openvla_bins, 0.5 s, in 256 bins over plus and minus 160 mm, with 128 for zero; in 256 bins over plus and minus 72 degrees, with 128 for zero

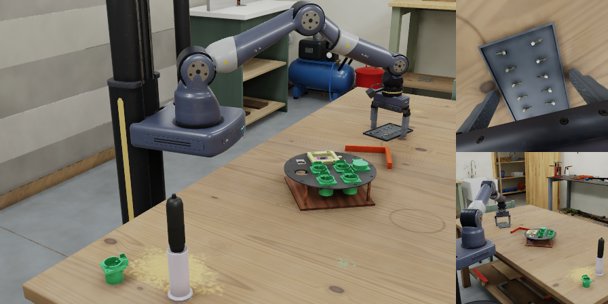R 540 -78 1862, 2 93 37, -63 -28 72, 109. Base. Camera 652, -2 -93 -38

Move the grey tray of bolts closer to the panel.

128 128 128 128 128 128 199 128 128 128
